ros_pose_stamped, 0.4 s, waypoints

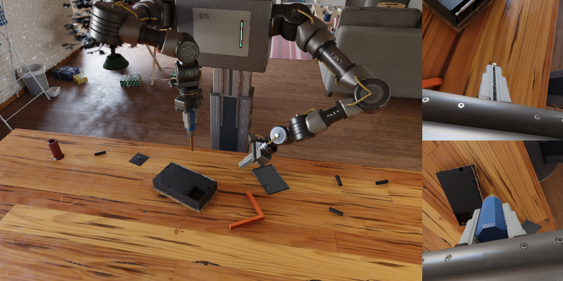R 360 -57 254, 0 0 -100, -97 25 0, 34. L 345 147 71, 10 -65 -75, -98 -19 3, 2. Base. Camera 1225 274 892, -75 -22 -62, -27 96 -2
right_pose: {position: {x: 0.3602, y: -0.0573, z: 0.2540}, orientation: {x: 0.610, y: -0.792, z: 0.000, w: 0.001}}
right_gripper: {position: 0.0342}
left_pose: {position: {x: 0.3453, y: 0.1473, z: 0.0711}, orientation: {x: 0.726, y: -0.591, z: 0.262, w: 0.236}}
left_gripper: {position: 0.0017}
base: {forward: 0.0000, left: 0.0000, turn_left: 0.000}

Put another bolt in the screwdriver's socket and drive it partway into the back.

right_pose: {position: {x: 0.3604, y: -0.0583, z: 0.2546}, orientation: {x: 0.610, y: -0.792, z: -0.001, w: 0.001}}
right_gripper: {position: 0.0000}
left_pose: {position: {x: 0.3468, y: 0.0379, z: 0.0793}, orientation: {x: 0.604, y: -0.504, z: 0.473, w: 0.398}}
left_gripper: {position: 0.0000}
